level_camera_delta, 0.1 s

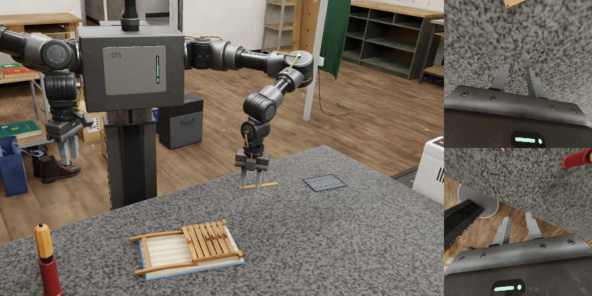R -400 557 1024, -1 100 0, -28 0 -96, 32. L 136 738 1220, 0 100 -1, 97 0 -24, 38. Base. Camera 829, 2 44 90, 100 -5 0

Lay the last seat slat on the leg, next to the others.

R500500500 L519504548501471500500 B500500500
